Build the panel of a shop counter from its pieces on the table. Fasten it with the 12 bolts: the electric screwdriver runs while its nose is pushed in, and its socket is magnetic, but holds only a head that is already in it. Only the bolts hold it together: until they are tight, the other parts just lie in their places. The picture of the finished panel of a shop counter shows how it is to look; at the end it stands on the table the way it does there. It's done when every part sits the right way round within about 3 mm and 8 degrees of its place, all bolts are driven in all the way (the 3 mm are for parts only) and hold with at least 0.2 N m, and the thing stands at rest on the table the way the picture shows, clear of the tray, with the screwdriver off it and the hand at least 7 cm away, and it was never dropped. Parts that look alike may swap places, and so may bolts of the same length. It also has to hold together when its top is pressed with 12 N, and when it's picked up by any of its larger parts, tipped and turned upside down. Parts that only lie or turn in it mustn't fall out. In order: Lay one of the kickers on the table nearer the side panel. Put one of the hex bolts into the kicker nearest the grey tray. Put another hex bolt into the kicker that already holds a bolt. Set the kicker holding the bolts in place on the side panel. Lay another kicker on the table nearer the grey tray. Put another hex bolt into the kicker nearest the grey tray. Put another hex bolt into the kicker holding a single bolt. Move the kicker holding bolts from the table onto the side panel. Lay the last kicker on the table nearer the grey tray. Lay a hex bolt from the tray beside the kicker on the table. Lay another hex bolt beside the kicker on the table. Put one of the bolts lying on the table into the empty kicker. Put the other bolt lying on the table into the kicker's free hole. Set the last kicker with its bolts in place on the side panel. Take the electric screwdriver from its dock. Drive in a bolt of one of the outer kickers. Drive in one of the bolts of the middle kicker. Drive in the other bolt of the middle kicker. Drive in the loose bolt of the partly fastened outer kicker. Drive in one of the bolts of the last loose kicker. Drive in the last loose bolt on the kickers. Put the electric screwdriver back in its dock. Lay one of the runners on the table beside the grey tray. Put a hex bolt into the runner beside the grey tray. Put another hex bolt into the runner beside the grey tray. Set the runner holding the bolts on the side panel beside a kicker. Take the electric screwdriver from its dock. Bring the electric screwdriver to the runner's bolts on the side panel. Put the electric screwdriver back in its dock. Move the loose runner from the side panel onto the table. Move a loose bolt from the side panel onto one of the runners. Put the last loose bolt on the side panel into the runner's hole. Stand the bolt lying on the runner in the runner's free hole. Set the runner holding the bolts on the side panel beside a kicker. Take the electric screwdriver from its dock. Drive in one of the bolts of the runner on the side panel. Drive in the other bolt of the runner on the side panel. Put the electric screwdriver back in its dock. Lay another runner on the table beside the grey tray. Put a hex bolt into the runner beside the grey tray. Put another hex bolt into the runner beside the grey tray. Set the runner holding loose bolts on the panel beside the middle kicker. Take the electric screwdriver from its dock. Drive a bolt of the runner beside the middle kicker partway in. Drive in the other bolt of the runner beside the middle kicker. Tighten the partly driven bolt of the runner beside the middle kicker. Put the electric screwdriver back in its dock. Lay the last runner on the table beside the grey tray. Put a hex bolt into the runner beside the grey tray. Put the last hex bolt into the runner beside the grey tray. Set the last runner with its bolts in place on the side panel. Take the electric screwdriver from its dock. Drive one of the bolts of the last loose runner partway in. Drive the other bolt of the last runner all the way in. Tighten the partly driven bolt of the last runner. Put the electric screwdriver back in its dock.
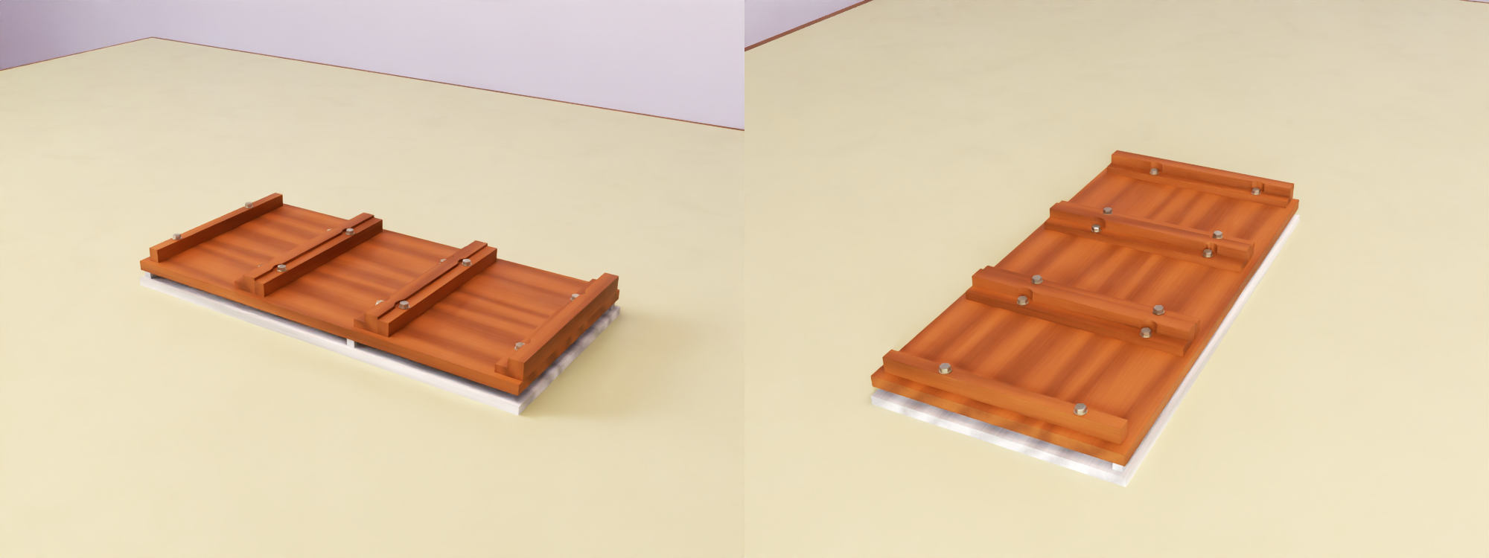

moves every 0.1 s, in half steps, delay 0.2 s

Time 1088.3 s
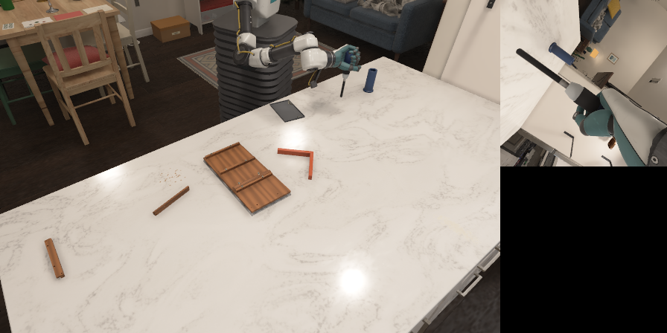C542 R604652561595509471529505596000t535562604i520536571m505535570r491532566l476536554e488660598

B490451500
B489450500
Ri500508484 B489448500
B489449500
B489447500
